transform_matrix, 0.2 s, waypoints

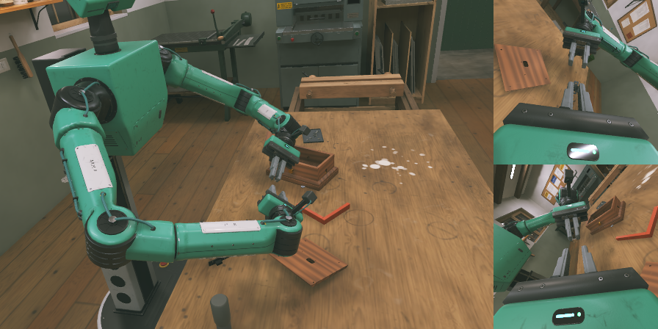R 579 -188 221, -23 97 -8, 75 12 -65, 24. L 562 -101 224, -9 -94 -34, -76 -16 64, 10. Base. Camera 737 -1060 801, -23 85 -48, 97 21 -10
right matrix: 0.616 0.754 -0.226 0.579 0.207 0.122 0.971 -0.188 0.760 -0.645 -0.081 0.221; gripper: 0.024
left matrix: 0.649 -0.756 -0.088 0.562 -0.311 -0.157 -0.937 -0.101 0.695 0.636 -0.337 0.224; gripper: 0.010
base: 0.000 0.000 0.000

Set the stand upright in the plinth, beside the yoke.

right matrix: 0.606 0.763 -0.225 0.576 0.233 0.101 0.967 -0.190 0.760 -0.639 -0.116 0.221
left matrix: 0.654 -0.753 -0.072 0.564 -0.319 -0.189 -0.929 -0.093 0.686 0.630 -0.364 0.222; gripper: 0.000
